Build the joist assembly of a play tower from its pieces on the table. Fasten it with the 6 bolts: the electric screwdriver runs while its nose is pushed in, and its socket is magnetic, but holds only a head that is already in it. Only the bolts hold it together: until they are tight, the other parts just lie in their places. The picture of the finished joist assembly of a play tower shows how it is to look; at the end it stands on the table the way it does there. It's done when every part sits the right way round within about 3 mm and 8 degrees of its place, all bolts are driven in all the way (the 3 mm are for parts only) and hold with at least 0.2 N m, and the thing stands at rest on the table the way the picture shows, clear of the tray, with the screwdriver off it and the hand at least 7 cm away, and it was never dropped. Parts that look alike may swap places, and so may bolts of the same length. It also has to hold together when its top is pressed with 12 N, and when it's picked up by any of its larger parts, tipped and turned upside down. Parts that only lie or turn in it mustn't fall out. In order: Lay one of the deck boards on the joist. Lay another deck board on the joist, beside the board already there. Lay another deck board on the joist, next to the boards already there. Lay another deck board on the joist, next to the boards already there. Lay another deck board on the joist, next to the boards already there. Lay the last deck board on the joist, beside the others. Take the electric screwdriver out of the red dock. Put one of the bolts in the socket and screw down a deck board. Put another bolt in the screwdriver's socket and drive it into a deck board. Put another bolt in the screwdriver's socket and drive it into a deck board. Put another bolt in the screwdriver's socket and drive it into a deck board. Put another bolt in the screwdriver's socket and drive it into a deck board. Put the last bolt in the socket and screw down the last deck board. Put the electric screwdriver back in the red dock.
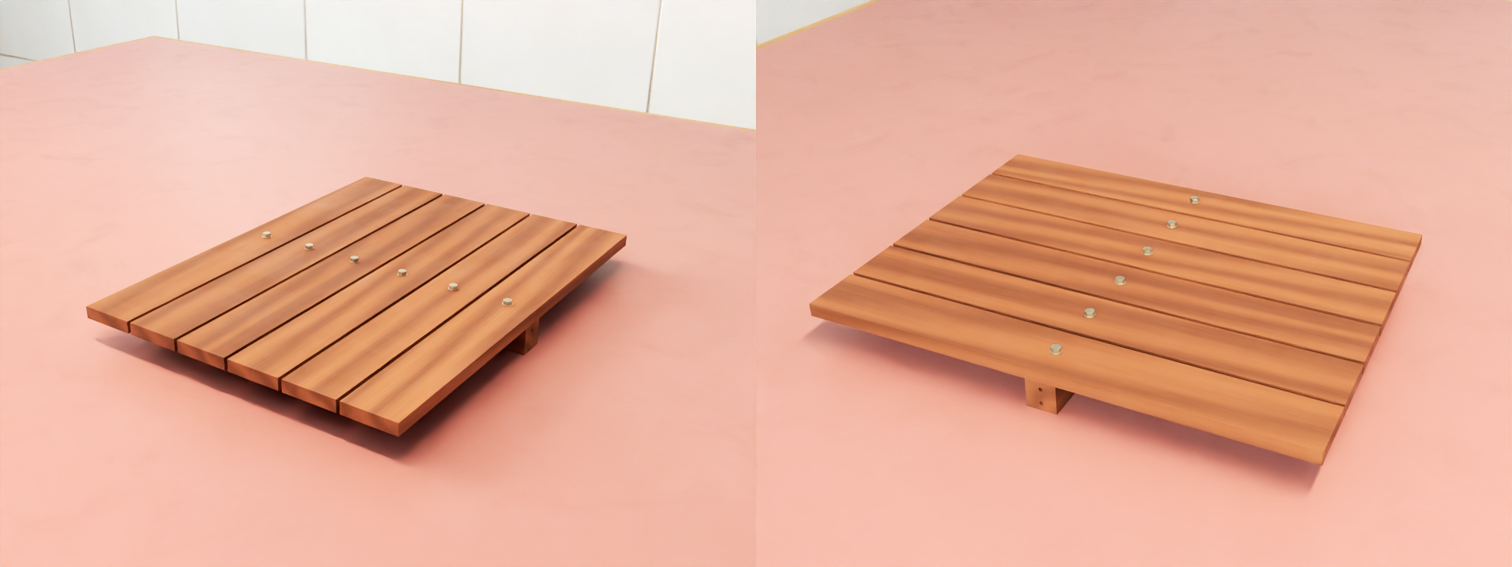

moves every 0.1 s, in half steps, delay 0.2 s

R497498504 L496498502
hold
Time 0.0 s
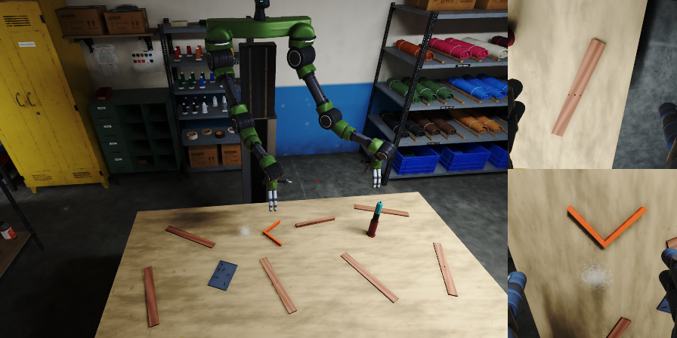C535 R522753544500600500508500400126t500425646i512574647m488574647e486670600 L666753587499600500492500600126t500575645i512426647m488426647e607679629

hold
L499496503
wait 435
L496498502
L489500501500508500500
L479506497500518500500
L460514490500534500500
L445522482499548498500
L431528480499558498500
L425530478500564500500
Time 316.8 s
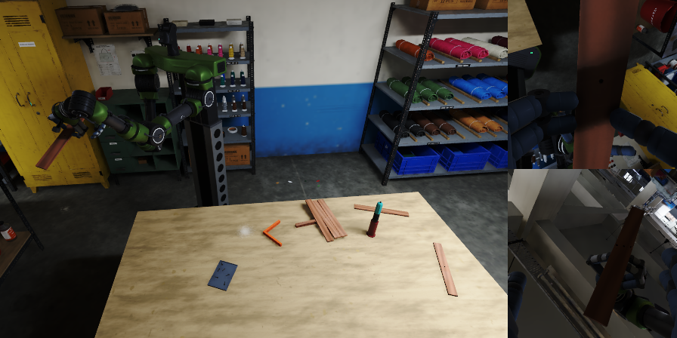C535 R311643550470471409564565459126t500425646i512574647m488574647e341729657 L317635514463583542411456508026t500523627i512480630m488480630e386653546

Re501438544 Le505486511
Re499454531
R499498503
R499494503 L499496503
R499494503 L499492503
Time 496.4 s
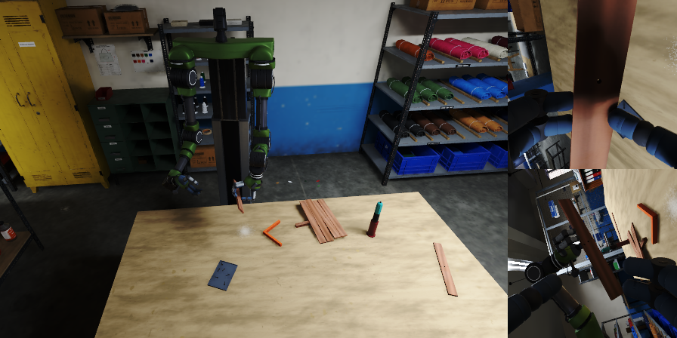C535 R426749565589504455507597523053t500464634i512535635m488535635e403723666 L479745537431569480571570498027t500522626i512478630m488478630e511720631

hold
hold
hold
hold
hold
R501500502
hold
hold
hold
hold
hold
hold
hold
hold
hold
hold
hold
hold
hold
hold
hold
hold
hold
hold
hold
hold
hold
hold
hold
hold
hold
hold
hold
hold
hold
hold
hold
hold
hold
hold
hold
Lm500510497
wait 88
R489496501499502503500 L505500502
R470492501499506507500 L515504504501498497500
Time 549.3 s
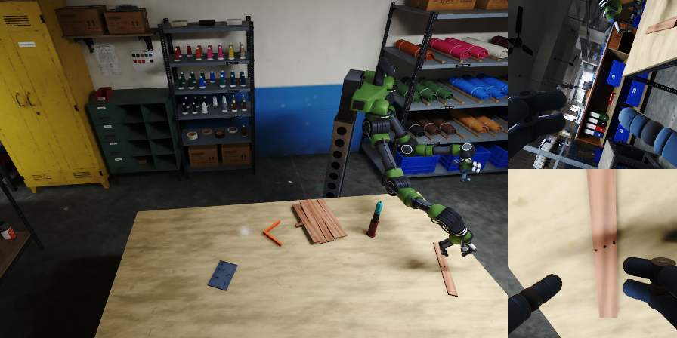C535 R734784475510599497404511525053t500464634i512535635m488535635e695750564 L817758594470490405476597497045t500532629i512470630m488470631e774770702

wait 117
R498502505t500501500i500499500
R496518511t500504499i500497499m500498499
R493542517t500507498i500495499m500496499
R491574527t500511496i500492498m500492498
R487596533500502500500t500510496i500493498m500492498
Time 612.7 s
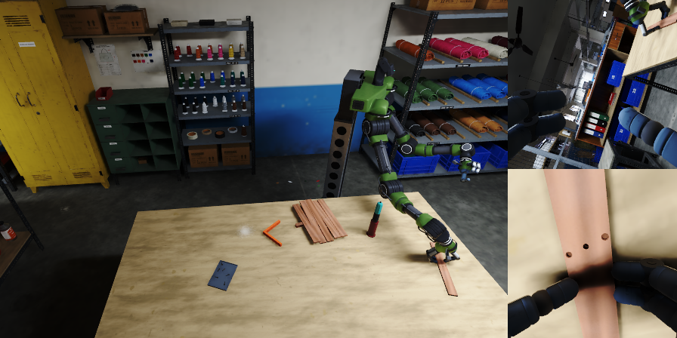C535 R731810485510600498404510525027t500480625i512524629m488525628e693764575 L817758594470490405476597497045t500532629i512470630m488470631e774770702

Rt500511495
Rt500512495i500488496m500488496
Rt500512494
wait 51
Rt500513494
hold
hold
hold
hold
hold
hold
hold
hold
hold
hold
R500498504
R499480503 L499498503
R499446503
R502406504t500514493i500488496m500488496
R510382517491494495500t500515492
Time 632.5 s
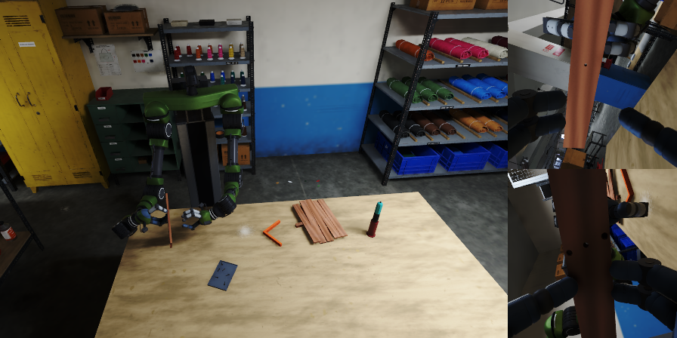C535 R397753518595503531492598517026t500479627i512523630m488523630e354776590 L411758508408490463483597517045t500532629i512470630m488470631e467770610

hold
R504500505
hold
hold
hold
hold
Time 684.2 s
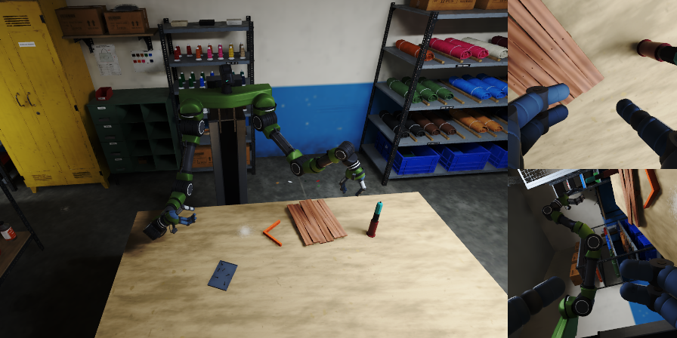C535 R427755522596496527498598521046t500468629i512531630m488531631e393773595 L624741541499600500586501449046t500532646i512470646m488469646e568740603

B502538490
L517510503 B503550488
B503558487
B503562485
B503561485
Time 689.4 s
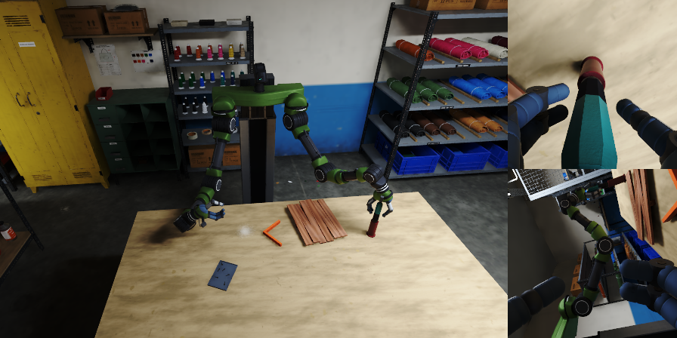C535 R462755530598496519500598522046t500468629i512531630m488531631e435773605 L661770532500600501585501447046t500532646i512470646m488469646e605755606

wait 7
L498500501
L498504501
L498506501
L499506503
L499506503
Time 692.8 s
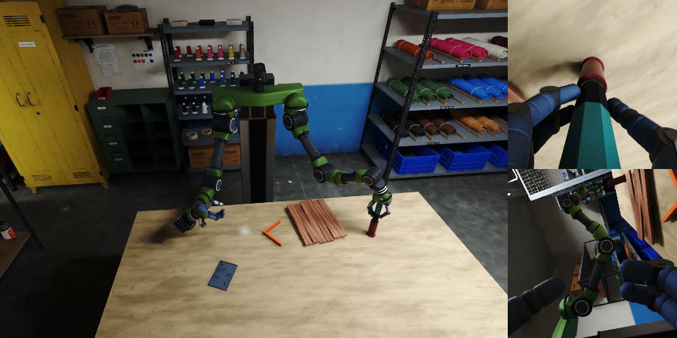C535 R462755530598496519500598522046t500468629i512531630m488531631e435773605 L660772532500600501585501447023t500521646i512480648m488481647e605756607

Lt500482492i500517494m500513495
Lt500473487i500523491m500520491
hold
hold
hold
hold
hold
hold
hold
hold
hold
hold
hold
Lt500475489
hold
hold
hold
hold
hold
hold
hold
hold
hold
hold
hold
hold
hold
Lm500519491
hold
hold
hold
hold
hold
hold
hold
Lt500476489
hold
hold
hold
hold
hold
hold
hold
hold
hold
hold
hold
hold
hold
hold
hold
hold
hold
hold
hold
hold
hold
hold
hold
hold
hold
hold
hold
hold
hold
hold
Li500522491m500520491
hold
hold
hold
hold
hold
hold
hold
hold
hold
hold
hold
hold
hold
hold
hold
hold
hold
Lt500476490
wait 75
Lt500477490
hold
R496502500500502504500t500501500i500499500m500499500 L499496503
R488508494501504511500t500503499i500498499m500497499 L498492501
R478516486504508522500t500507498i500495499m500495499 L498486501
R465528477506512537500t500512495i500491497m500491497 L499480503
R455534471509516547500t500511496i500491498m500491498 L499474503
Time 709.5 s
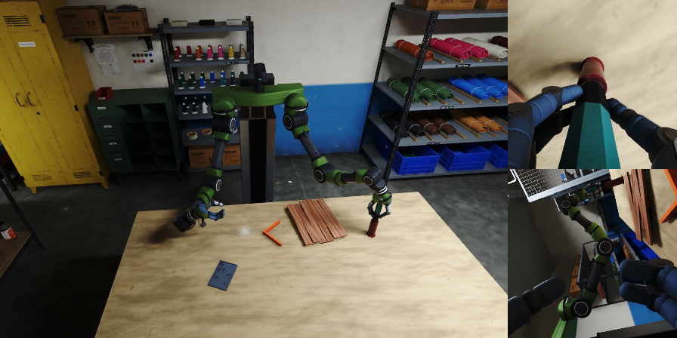C535 R461756529598498518498598522044t500469629i512531630m488530631e435772605 L660772532500600501585501447019t500519645i512482647m488483646e605756607

R451536466510518553500t500512495i500490497m500490497 L499472503
R450536464509520556500t500506499i500493499m500493499 L499470503
R451540462509520556500t500504501i500495500 L499466503
R451540462507520556500t500499503i500498502m500498501 L499462503
R451542462509520556500t500494505i500503503m500503503 L499456503
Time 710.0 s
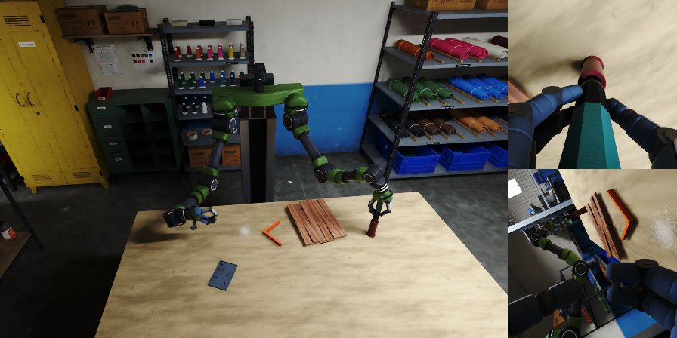C535 R453764523595529508470590530017t500484623i512519627m488518627e429768602 L660768532500600501585501447019t500519645i512482647m488483646e606755606

R451540462510520557500t500495504i500503503m500503503 L499450503
R455540462509520556500t500499502i500500501m500501502 L498446501
R457538461509520556500t500505498i500496499m500496499 L500444500
R457540461508520554500t500511494i500492496m500492496 L500442500
R454540460509520556500t500511494i500492496m500492496 L499442503
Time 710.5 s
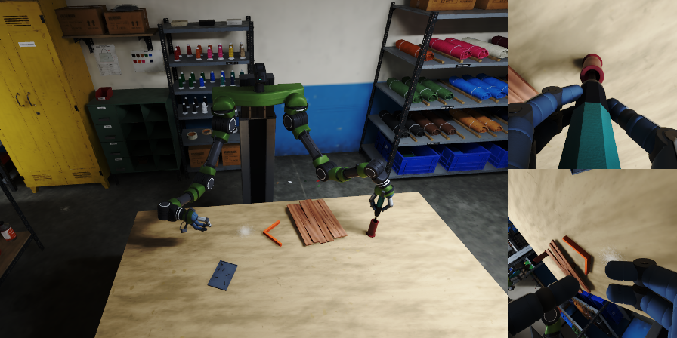C535 R442774513576565499441569542022t500480629i512519630m488519630e425763599 L660759532500600500585500447019t500519645i512482647m488483646e607750603

R454542460509520556500t500510495i500492497m500492497 L499442503
R454544460508520558500t500506499 L500446504
R454544460508518558500t500492507i500504504m500504504 L501450502
R455544462509518556500 L501458502
R458542463508518554500 L499464503
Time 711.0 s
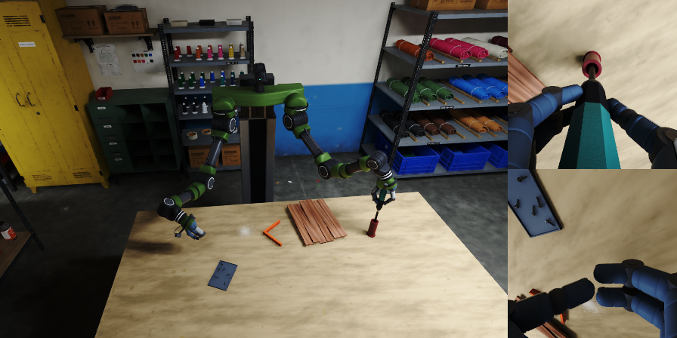C535 R430785503539592496425534557000t500494623i512509626m488509626e427759593 L660747532500600500585501447019t500519645i512482647m488483646e609743600

R462536467507518548500 L499470503
R472528474506514539500t500499500 L497476504
R481518483504510527500 L499480503
R489510492501504515500
hold
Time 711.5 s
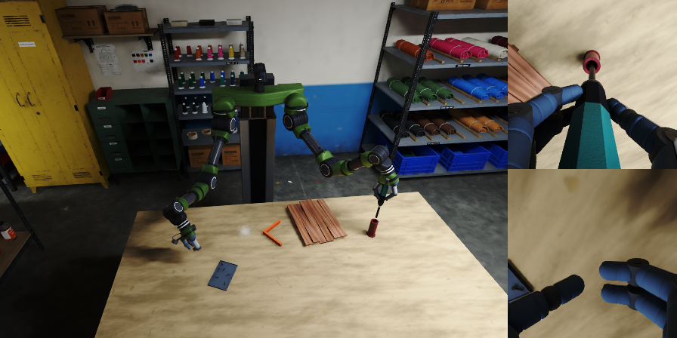C535 R422793496507600499426505567013t500484630i512514630m488515630e431755589 L661741532500600501585501447019t500519645i512482647m488483646e610740598

hold
hold
hold
hold
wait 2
B499494508
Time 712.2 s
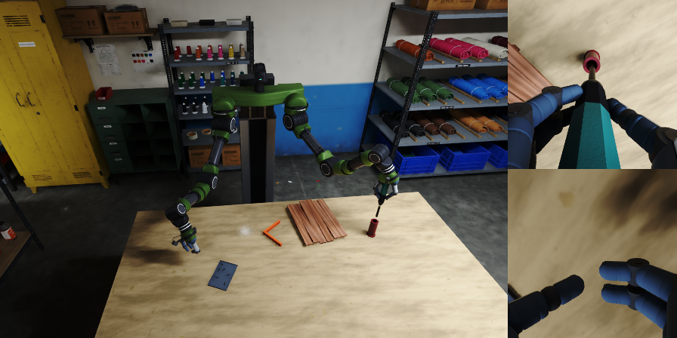C535 R420795495500600500427500568013t500484629i512515630m488515630e432755588 L661740532500600501585501447019t500519645i512482647m488483646e610739598

B498481524
B497466542
B496454555
B496449561
B496451560
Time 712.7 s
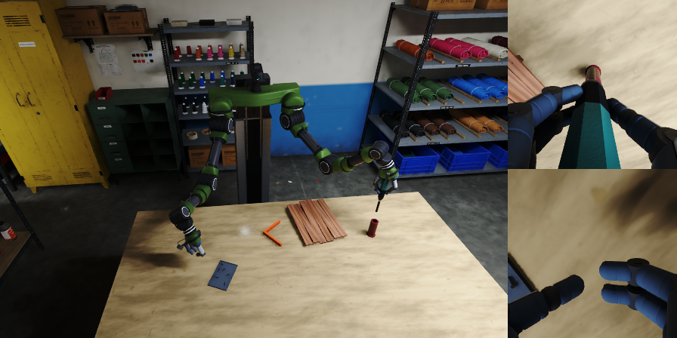C535 R430794486500600500420500560013t500484629i512515630m488515630e431755581 L665740549499600501590501457019t500519645i512482647m488483646e607739609

B496459551
B497471536
B499486518
B497490514
B492482525
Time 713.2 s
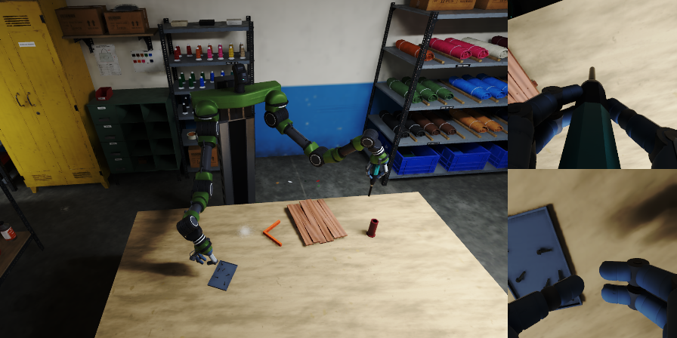C535 R442795476500600500412500547013t500484629i512515630m488515630e430755569 L664739574500600500596500471019t500519645i512482647m488483646e599739625

B487467543
B484456555
B483450560
B484453558
B486461549
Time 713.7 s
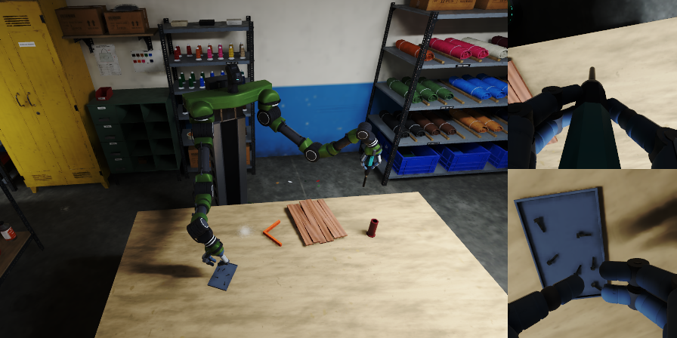C535 R455794473500600500406500534013t500484629i512515630m488515630e430755565 L662740601499600500599501484019t500519645i512482647m488483646e592739639

B491475533
Li500522490 B496490514
hold
hold
hold
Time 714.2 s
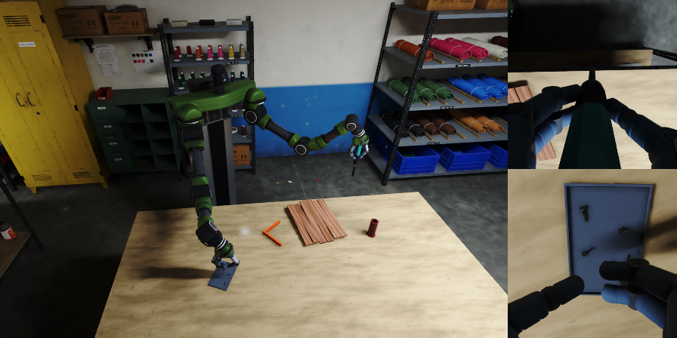C535 R466795471500600500403500523013t500484629i512515630m488515630e430755558 L655740623500600500600500497019t500519645i512482647m488483646e579739656

hold
hold
hold
hold
hold
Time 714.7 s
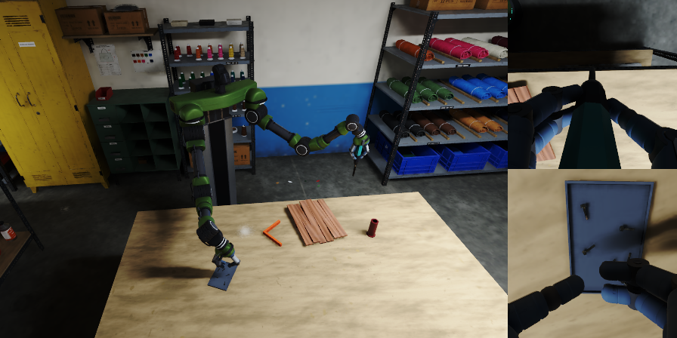C535 R466795471500600500403500523013t500484629i512515630m488515630e430755558 L656740623499600500600501497019t500519645i512483646m488483646e579739656

hold
hold
hold
Lm500520490
hold
hold
Lm500520491
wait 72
Rt500501500i500499500m500499500
R495510498t500502499
R492526493t500503498i500498499m500498499
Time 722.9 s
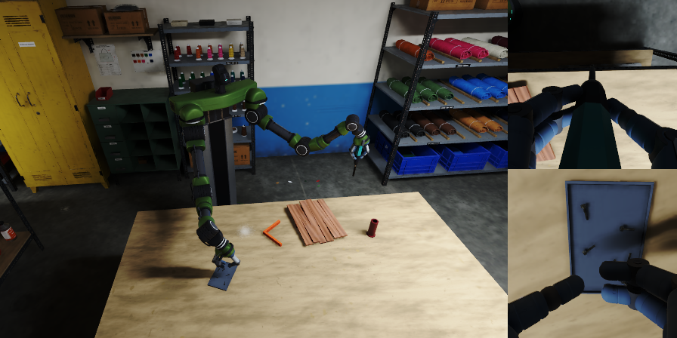C535 R466795471500600500403500523013t500484629i512515630m488515630e430755558 L656740623499600500600501497019t500519645i512483646m488483646e579739656

R489546485i500498499m500498499
R488560479t500502499i500498499m500498499
R487560482
R490550489t500501500
R494534496t500501500i500499500m500499500
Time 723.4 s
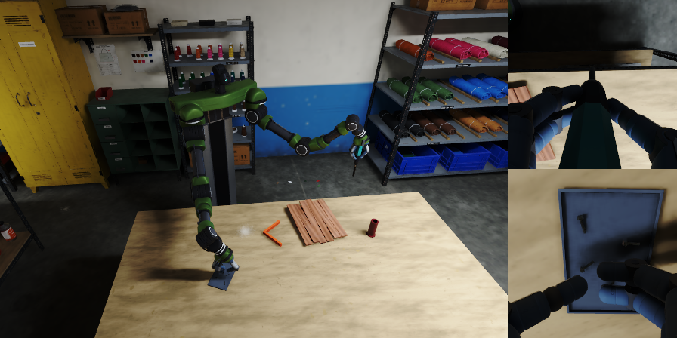C535 R465803468500600500403500522008t500487627i512512629m488512630e429754557 L656740623499600500600501497019t500519645i512483646m488483646e579739656

R496522502
R499512503t500498502i500501501m500501501
Rm500501501
R499500503
Rt500499502i500499501m500499501
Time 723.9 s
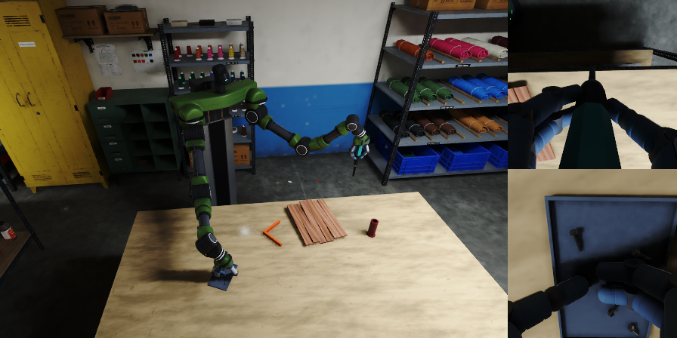C535 R464809467500600500403500523006t500488628i512512630m488512630e429752556 L656740623499600500600501497019t500519645i512483646m488483646e579739656

Rt500503501i500496500m500495500
Ri500495500
Rt500504501i500495500m500495500
Rt500504501i500495500m500495500
Rt500504501i500496500
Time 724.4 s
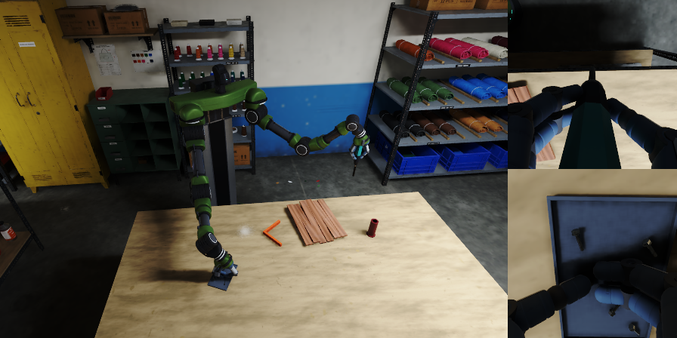C535 R464809467500600500403501523001t500491628i512509630m488508630e429752556 L656740623499600500600501497019t500519645i512483646m488483646e579739656

Rt500501500i500499499m500499499
Rt500502499i500497499m500497499
Rt500502499
Ri500497499m500497499
R497496504
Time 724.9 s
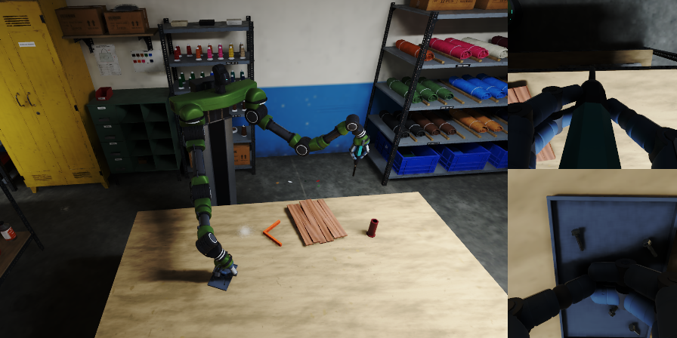C535 R464809467500600500403500523000t500494628i512505630m488505630e429752556 L656740623499600500600501497019t500519645i512483646m488483646e579739656

hold
R496502502
R498502501t500502499
hold
hold
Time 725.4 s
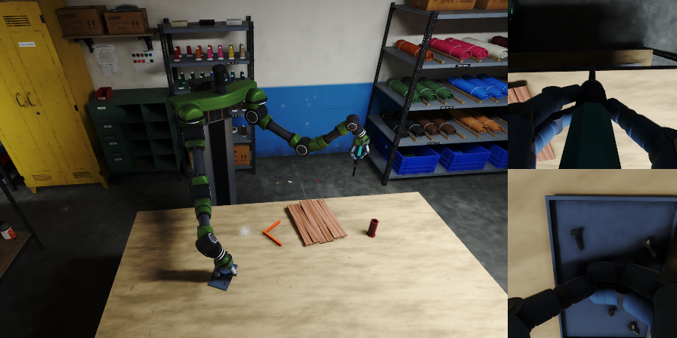C535 R464809467500600500403500523000t500495628i512504630m488504630e429752556 L656740623499600500600501497019t500519645i512483646m488483646e579739656

hold
hold
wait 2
Rt500503499i500497499m500497499
R498496501t500505497i500495497m500495497
R498488501t500506496m500494497
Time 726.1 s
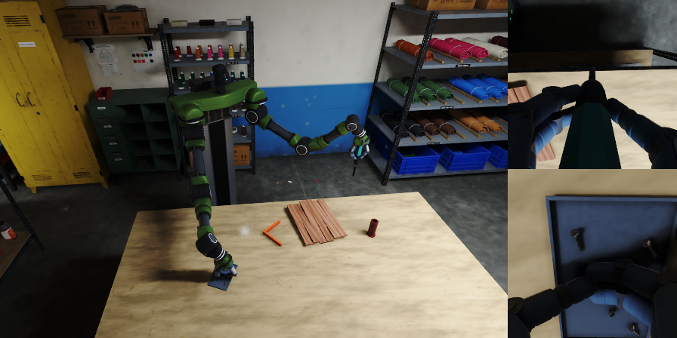C535 R464809467500600500403500523000t500495628i512504630m488504630e429752556 L656740623499600500600501497019t500519645i512483646m488483646e579739656

R498474501t500505497m500495497
R499458503t500504498i500496498m500496498
R500442504
R500434504m500497498
R499438503t500503498
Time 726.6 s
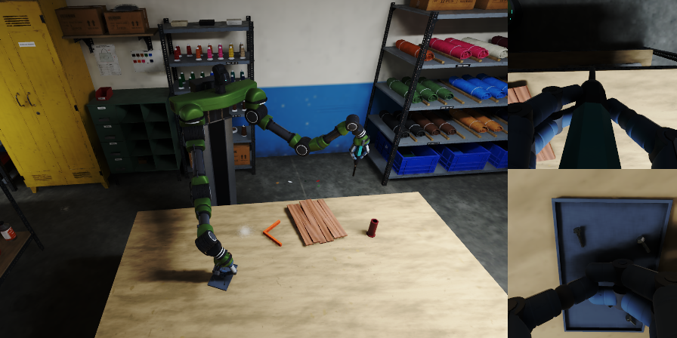C535 R464805467500600500403500523000t500496628i512503630m488503630e429752556 L656740623499600500600501497019t500519645i512483646m488483646e579739656

R498452501i500497499
R498472501
hold
hold
Rt500503499m500498499
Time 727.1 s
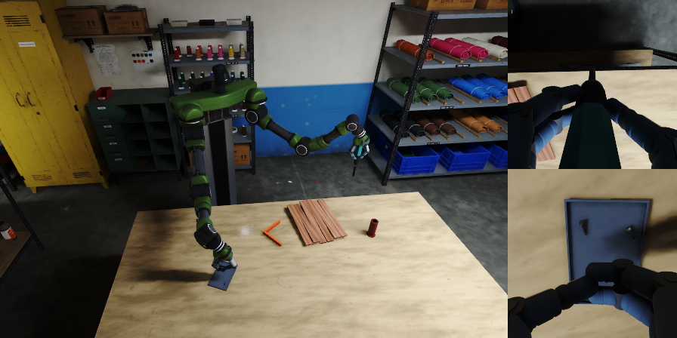C535 R464795467500600500403500523000t500496628i512503630m488503630e429751555 L656740623499600500600501497019t500519645i512483646m488483646e579739656

hold
hold
Rt500502499i500498499m500499499
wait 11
R500496504t500503498i500497498m500498498 L490496498497500499500
R500496509501500497500t500505497i500495497m500496497 L474498488493502495500
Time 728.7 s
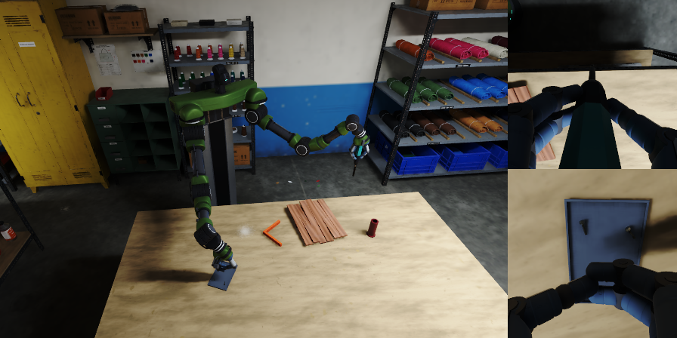C535 R464795467500600500403500523000t500496628i512504630m488503630e429751555 L656740623499600500600501497019t500519645i512483646m488483646e579739656

R502496514504500494500 L450500470489506490500
R502496519506498490500 L426502451481510484500
R505496524508498489500 L407502436476512483500
R508496531509498487500 L394502427473514484500
R511494537512498483500 L390502422473516486500
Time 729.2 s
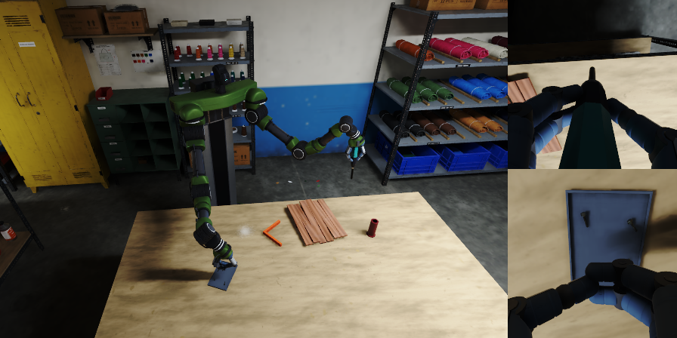C535 R465794470505600503403504522000t500497628i512503630m488503630e428752556 L645741616507599490599492492019t500519645i512483646m488483646e572749654

R513492540513498481500 L390504422473518491500
R513494545515498480500 L391504421476518496500
R513494547514496478500 L392506423478518500500
R514492549516496477500 L391506421481520502500
R515492550516496477500 L391506421482520504500
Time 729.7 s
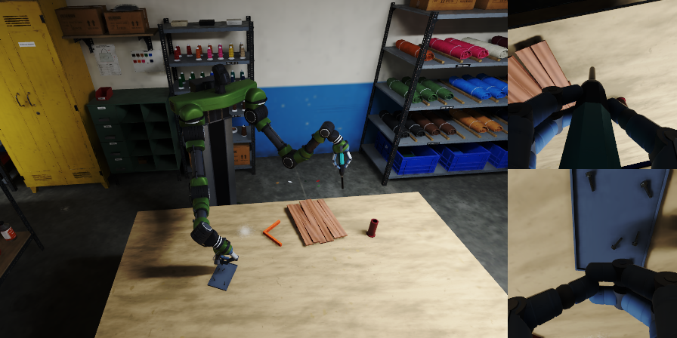C535 R468793478516598511403514522000t500497628i512503630m488503630e426756559 L624742600512595472597483484019t500519645i512483646m488483646e561760651

R515490550517498476500 L391504421483520506500
R513492551517498476500 L390506424484520508500
R513490551517496476500 L390506424486520509500
R516492552516496477500 L390506424488522512500
R516492552516496477500 L394502422491520513500
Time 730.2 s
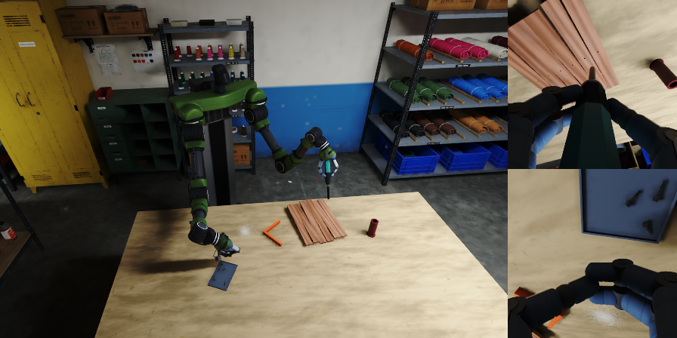C535 R472791489534591524407529522000t500497628i512503630m488503630e423763564 L598744580503591458594483471019t500519645i512483646m488483646e547767646

R518492551516498477500 L396504421492520515500
R518492551517498476500 L395504419493520514500
R518492551517496476500 L396504421494520516500
R518494551517496476500 L396502421497520517500
R517494550516496477500 L398500420498520519500
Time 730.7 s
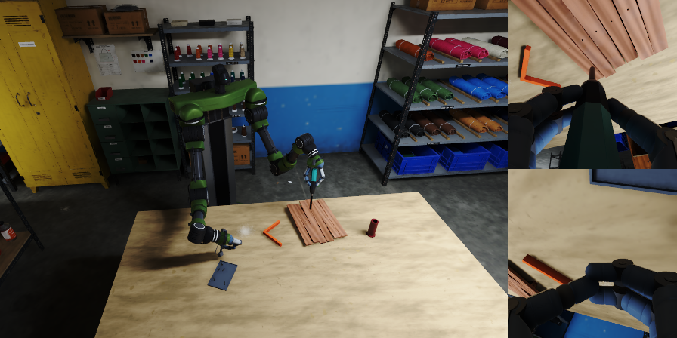C535 R476790499547582534412541524000t500497628i512503630m488503630e422768568 L577745564489588454591490459019t500519645i512483646m488483646e540767641

R518494551516498477500 L398500420501520520500
R516492552516496477500 L397500419503518521500
R516492552516496477500 L397502419506518522500
R517494550516496477500 L395504419509516523500
R516496548515498480500 L395504419513516523500
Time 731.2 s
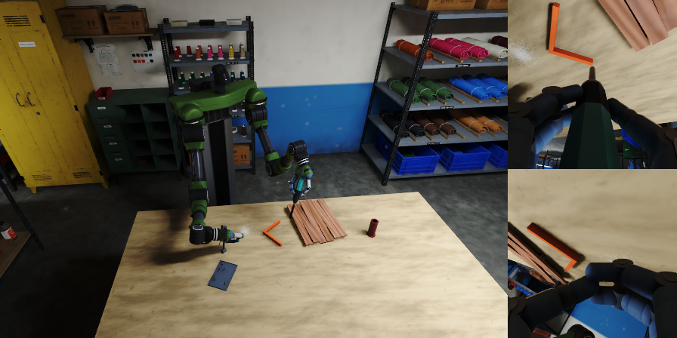C535 R480788510559568544419552527000t500497628i512503630m488503630e421773574 L554746546470585458584503446019t500519645i512483646m488484646e533763633

R516494543513498481500 L393504420517514523500
R512494539512498483500 L393502420522512523500
R511494532511498486500 L397500423526512523500
R508496527508498489500 L409500430526510523500
R506496522506498490500 L429498445522508518500
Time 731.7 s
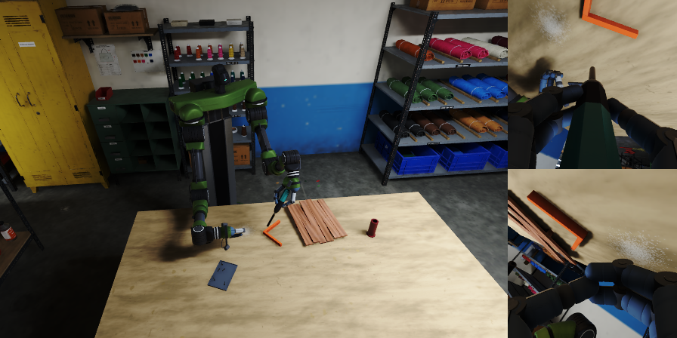C535 R484787520567553552427561532000t500497628i512503630m488503630e420778582 L529748527450583475574527439019t500519645i512483646m488484646e525749618

R503496516 L452500465517504512500
R503496510 L476496483
L491496495
hold
hold
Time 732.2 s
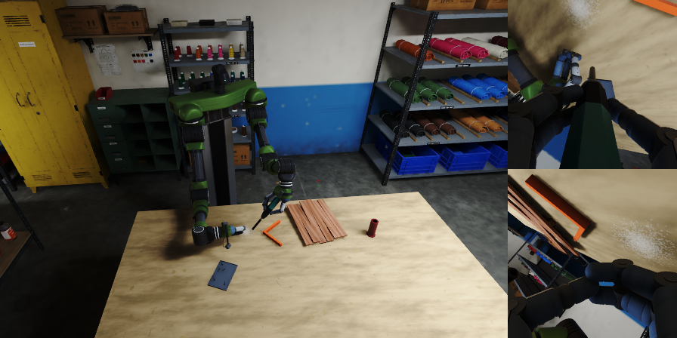C535 R484787522569548554430563533000t500497628i512503630m488503630e420780584 L518749519442580487569540440019t500519645i512483646m488484646e522737611

hold
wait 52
R505496497495502503500
R514494491490504507500
R523492483484504512500
R528492480480504514500
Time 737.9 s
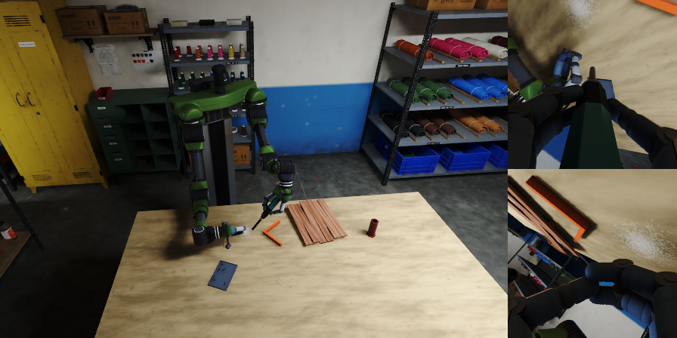C535 R485787522569550553429563533000t500497628i512503630m488503630e421779583 L518749518442580487569540440019t500519645i512483646m488484646e522738611

R531490476476506516500
R532490474475508517500
R530490475476506516500
R525492479480504514500
R516496488486504509500
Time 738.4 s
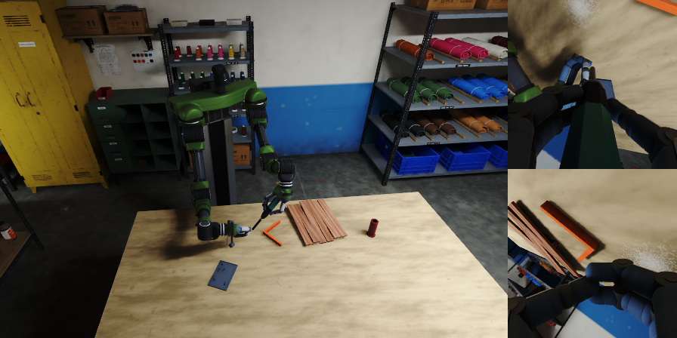C535 R491786516564564541424559526000t500497628i512503630m488503630e423778581 L518749518442580487569540440019t500519645i512483646m488484646e522738611

hold
R503498501
hold
hold
hold
hold
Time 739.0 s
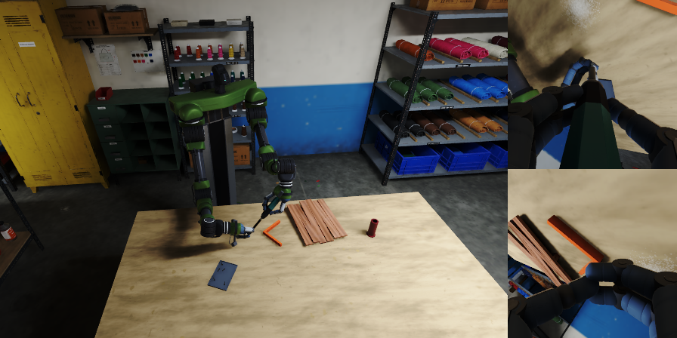C535 R493786513562570535421557523000t500497628i512503630m488503630e426777580 L518749518442580487569540440019t500519645i512483646m488484646e521738611

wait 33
Lm500519492
hold
hold
hold
hold
hold
hold
hold
hold
hold
hold
hold
hold
hold
hold
hold
hold
hold
L502496504501498502500
L502496504505490502500
L503496505512482503500
L502496504520470506500
L502496504526464508500
L500496504528460507500
L501496506527464505500
